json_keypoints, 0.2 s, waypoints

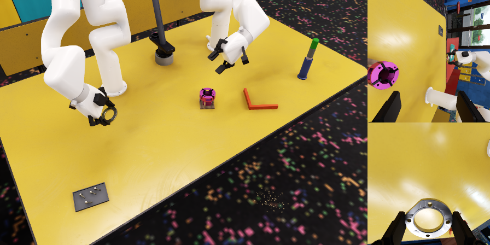R 337 -468 893, 0 47 -88, -69 63 34, 71. L 404 8 969, 0 -88 -47, -7 -47 88, 84. Camera 1148 -681 1674, -56 40 -73, 57 82 1
{"right": {"points": [336.7, -524.8, 999.3, 368.4, -497.2, 878.0, 305.0, -439.4, 908.9]}, "left": {"points": [404.5, 114.1, 1026.0, 400.8, -16.2, 1015.2, 408.1, 32.6, 923.8]}}

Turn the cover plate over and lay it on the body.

{"right": {"points": [345.6, -486.6, 1004.9, 376.9, -437.9, 892.1, 314.9, -394.7, 923.1]}, "left": {"points": [404.9, 128.6, 1014.6, 416.7, 0.5, 1037.9, 392.9, 22.4, 939.3]}}
